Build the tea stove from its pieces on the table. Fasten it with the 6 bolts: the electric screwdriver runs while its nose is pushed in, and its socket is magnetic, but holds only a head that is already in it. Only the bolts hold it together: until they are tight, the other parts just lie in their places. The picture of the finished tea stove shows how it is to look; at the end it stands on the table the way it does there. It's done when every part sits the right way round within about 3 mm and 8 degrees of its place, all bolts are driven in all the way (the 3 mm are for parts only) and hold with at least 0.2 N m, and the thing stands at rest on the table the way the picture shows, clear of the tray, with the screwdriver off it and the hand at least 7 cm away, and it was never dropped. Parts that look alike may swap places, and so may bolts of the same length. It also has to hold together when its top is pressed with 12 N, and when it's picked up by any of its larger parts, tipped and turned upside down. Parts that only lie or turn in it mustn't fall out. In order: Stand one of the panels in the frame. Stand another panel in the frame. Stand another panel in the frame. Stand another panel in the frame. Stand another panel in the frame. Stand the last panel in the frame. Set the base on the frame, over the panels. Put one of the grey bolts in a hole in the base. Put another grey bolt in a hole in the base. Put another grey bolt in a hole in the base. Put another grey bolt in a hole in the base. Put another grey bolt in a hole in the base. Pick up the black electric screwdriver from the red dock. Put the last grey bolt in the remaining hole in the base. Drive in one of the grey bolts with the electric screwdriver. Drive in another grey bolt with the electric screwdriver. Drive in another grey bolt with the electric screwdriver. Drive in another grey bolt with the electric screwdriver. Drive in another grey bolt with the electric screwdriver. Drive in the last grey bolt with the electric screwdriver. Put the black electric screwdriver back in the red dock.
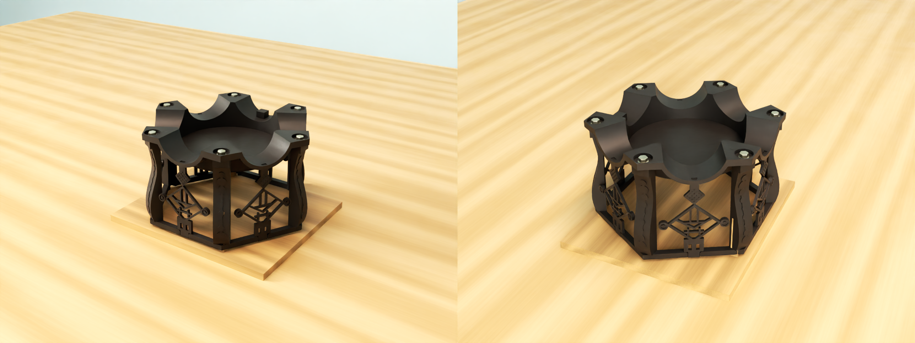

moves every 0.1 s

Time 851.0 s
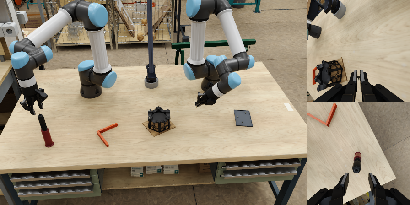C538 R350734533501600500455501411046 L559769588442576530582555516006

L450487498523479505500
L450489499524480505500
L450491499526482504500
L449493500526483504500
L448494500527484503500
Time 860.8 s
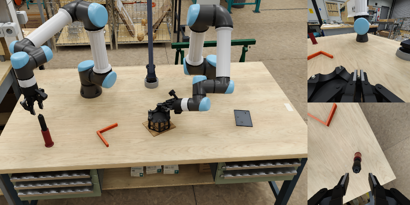C538 R350734533501600500455501411046 L505771588416534542546501589006

hold
hold
hold
hold
hold
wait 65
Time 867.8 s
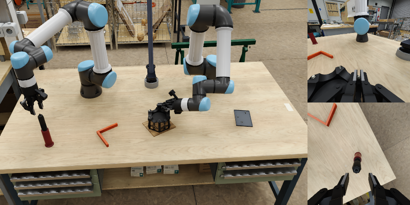C538 R350734533501600500455501411046 L505771588416534542546501589006

L500500500500500500514
L500500500500500500507
hold
hold
L500498500
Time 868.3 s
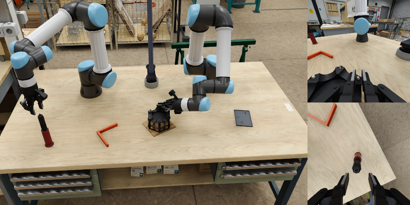C538 R350734533501600500455501411046 L505771588416534542546501589013

L499492500
L503486499498501500500
L513483498492503501500
L524482498484506502500
L533485497476510502500
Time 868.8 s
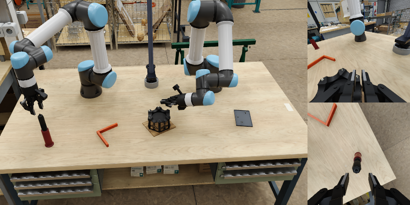C538 R350734533502600500455501411046 L512763587418540541551517584013

L539488496471513502500
L541491496471515502500
L542493496471516501500
L542495497471518501500
L541498497472519501500
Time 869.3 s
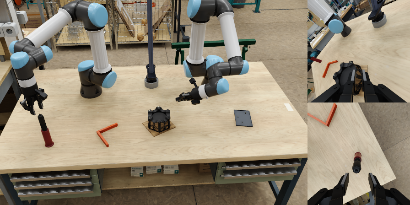C538 R350734533502600500455501411046 L535759585427558536568557545013

L541502496473520500500
L541505495473521499500
L541507495474522499500
L540508495475523498500
L541510496476524498500
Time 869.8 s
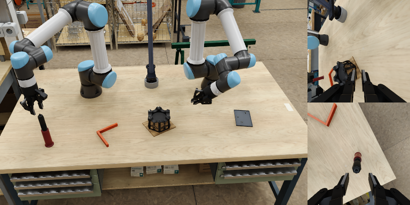C538 R350734533502600500455501411046 L555761583439573530575566492013

L542511496476525498500
L541511496477526497500
L541511496478527496500
L542511496480527496500
L542511496481528495500
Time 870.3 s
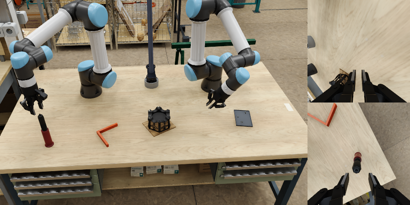C538 R350734533502600500455501411046 L577767581454586523558548434013

L542511495482529494500
L541511495483529494500
L540511495484530494500
L540511495485530493500
L541512496486530493500
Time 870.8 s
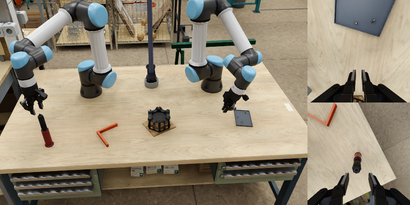C538 R350734533502600500455501411046 L599773578473595514514518403013

L541511496487530492500
L542511495488531491500
L542511495490531491500
L541510495491531490500
L536511496493528490500
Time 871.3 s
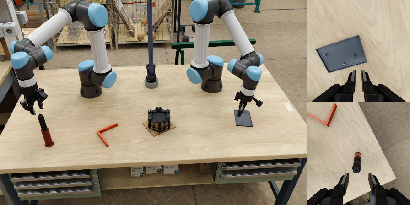C538 R350734533501600500455501411046 L622778576492600504459500409013

L527516497495521492500
L518518498497513495500
L509516500
L503511500
L500505500500500499500
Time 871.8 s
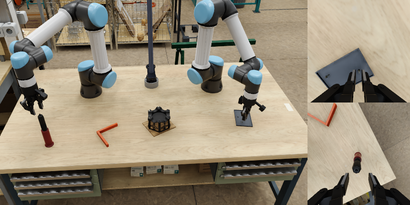C538 R350734533501600500455501411046 L630786575499600500441500420013

hold
hold
hold
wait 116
L501504500
L501510500500498500500
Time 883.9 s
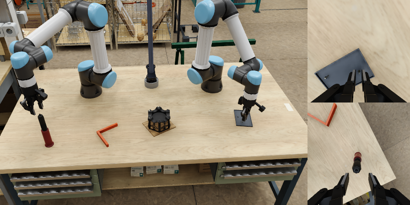C538 R350734533501600500455501411046 L630787575500600500441500420013

L500513500
L500512500500499500500
L500510500
L500507500
hold
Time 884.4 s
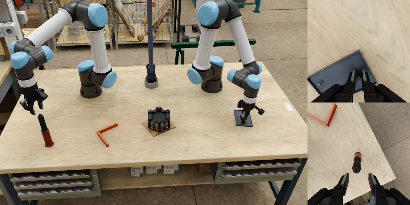C538 R350734533501600500455501411046 L630793575500600501442500418013

L500501500
L500501500500500500493
hold
hold
hold
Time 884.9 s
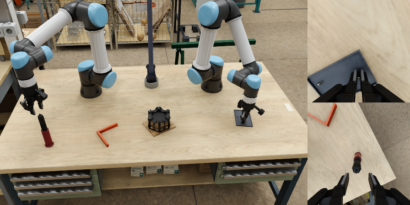C538 R350734533501600500455501411046 L630793575500600501442500418006

L500501500500500500497
L500501500500500500505
hold
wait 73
L500500500
L499495500
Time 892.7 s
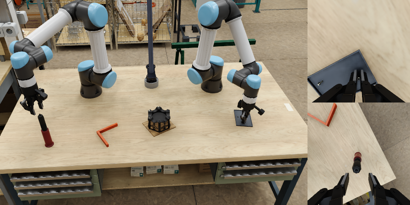C538 R350734533501600500455501411046 L630793575500600501442500418006

L497489499500499500500
L486484497502491503500
L473482496504481507500
L465484495506474509500
L462488493508471510500
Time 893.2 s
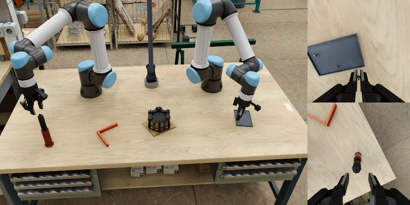C538 R350734533501600500455501411046 L618785573490599505469502405006

L461491493511470510500
L461491493512469509500
L461490493512470509500
L461490493513470509500
L460490493515470508500
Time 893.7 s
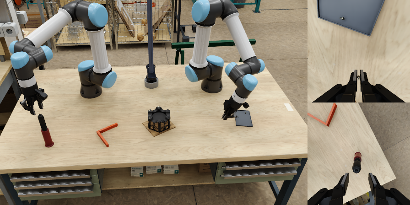C538 R350734533501600500455501411046 L599780570471595515518521404006

L459489493517471507500
L458489493518472506500
L459490494518472506500
L460492494519473506500
L461492494521474505500
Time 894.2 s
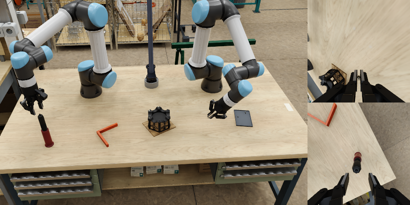C538 R350734533501600500455501411046 L575774566451583525561554441006

L462492493522475504500
L461492493523475504500
L460491493524476503500
L460489493525477503500
L460489493526478502500
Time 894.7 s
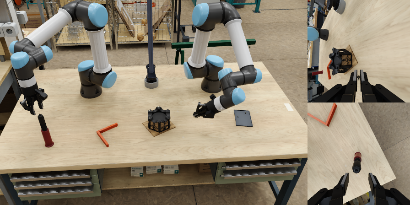C538 R350734533501600500455501411046 L554769563435568534572569500006

L460490492527479502500
L460492492528480502500
L460493492528481501500
L460494493529483500500
L459495494530484500500
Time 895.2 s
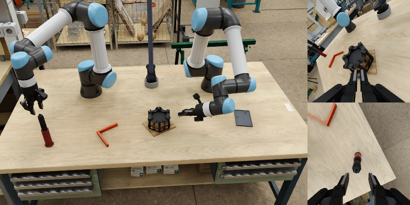C538 R350734533501600500455501411046 L532765559423549540563552557006

L460497493530485500500
L460498492531486500500
L460499493531488500500
L462501493530490499500
L470506495523492499500
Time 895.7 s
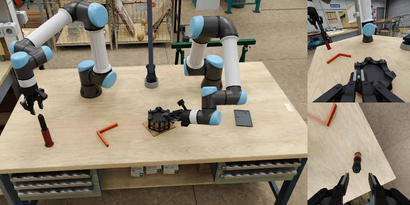C538 R350734533501600500455501411046 L511764555415528544548509587006

L478512497515495500500
L487513498508497501500
L495510498
L499505499
hold
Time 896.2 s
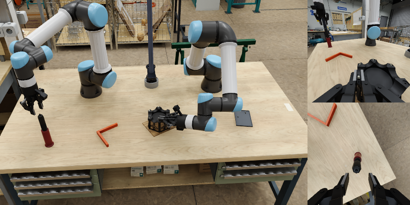C538 R350734533501600500455501411046 L506769555413523544545501589006

hold
hold
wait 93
L500501500500500499500
L500502500501500499500
L500503501502500499500
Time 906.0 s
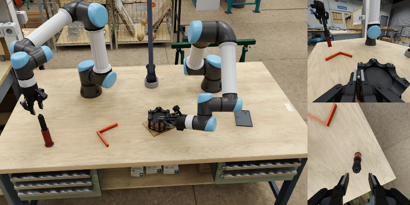C538 R350734533501600500455501411046 L506769555413524544545499589006

L500503501
L500502500
L500502500
hold
L500501500
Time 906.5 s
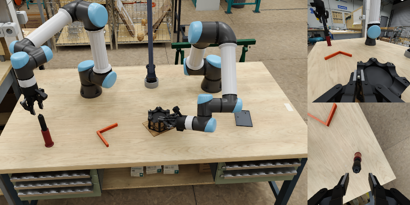C538 R350734533501600500455501411046 L506770555413524544545499589006

L499501500
hold
hold
L500501500
hold
L501501500
